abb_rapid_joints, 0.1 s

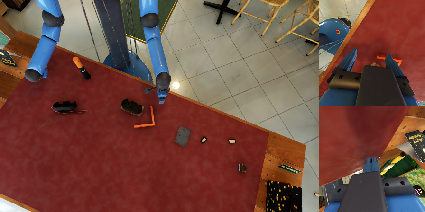R joints 35 5 64 -32 -92 -17, 237 -472 71, -59 -24 -77, -10 -93 36, 4. L joints 6 14 69 0 -83 84, 511 261 108, 0 0 -100, 100 1 0, 86. Torso joints 845. Base. Camera 904 125 1154, -29 11 -95, 14 99 7
T_ROB_R: MoveAbsJ [35.3,5.3,63.8,-32.2,-92.4,-17.4], vmax, fine, tool0;
T_ROB_R: g_MoveTo 4.0;
T_ROB_L: MoveAbsJ [6.0,13.8,69.3,0.0,-83.0,84.2], vmax, fine, tool0;
T_ROB_L: g_MoveTo 86.1;
Set_torso [845.0];
Set_base [0.0,0.0,0.0];

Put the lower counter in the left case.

T_ROB_R: MoveAbsJ [32.2,4.8,65.3,-33.5,-93.5,-9.2], vmax, fine, tool0;
T_ROB_R: g_MoveTo 0.1;
Set_base [0.1,0.0,0.0];
